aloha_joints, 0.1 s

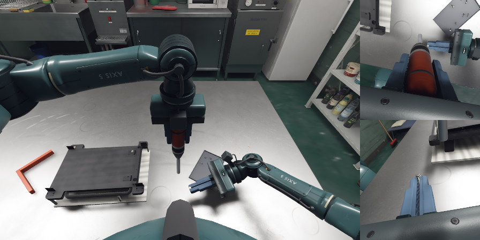R joints 28 35 -58 79 -54 65 -104, 362 -42 835, -25 93 -26, 97 26 1, 2. L joints 88 17 -82 103 -90 97 88, 394 5 1050, 0 0 -100, 3 -100 0, 34. Torso joints 454. Base. Head 0 44. Camera 112 0 1385, 72 0 -69, 0 -100 0
[1.535, 0.296, -1.438, 1.798, -1.579, 1.699, 1.534, 0.31, 0.484, 0.610, -1.010, 1.371, -0.936, 1.131, -1.819, 0.02, 0.454, 0.000, 0.000, 0.000, 0.001, 0.767]

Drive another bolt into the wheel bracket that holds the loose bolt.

[1.536, 0.217, -1.441, 1.826, -1.573, 1.698, 1.642, 0.22, 0.484, 0.610, -1.011, 1.372, -0.937, 1.130, -1.819, 0.04, 0.454, 0.000, 0.000, 0.000, 0.001, 0.766]
